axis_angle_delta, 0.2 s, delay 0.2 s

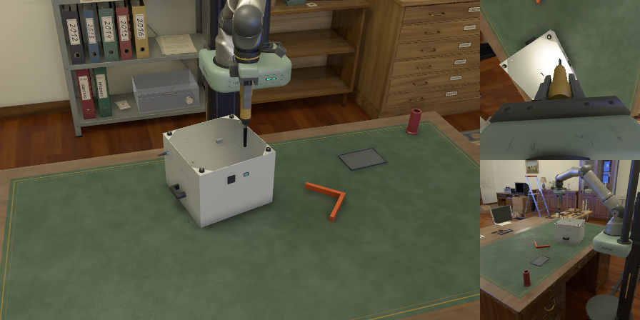R 641 -143 381, 0 1 -100, 98 -18 -1, 34. Base. Camera 1849 -535 1065, -78 25 -57, 29 96 2

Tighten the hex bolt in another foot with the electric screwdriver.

position: 2.3 -9.4 -0.3; rotation: -0.86 -0.52 -0.02 0.2; gripper: 2.4
base: 0.0 0.0 0.0
